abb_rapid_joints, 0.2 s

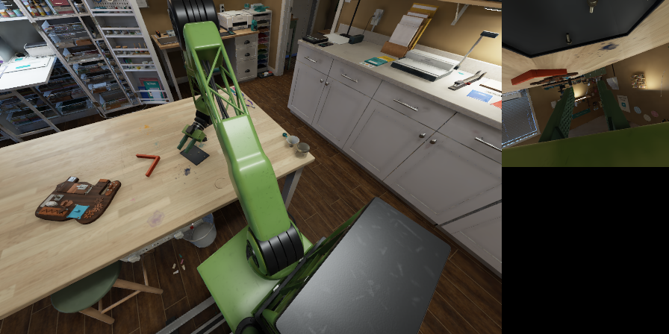R joints 15 50 112 52 78 15, 706 17 72, -29 88 -38, -95 -31 0, 40. Torso joints 555. Base. Camera -2 145 710, 48 -41 -78, -65 -76 0
MoveAbsJ [15.3,49.6,112.4,52.3,78.5,15.2], vmax, fine, tool0;
g_MoveTo 40.0;
Set_torso [555.0];
Set_base [0.0,0.0,0.0];

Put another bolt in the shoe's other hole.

MoveAbsJ [15.2,49.5,112.5,52.3,78.3,15.1], vmax, fine, tool0;
Set_base [-1.7,-14.7,-3.6];
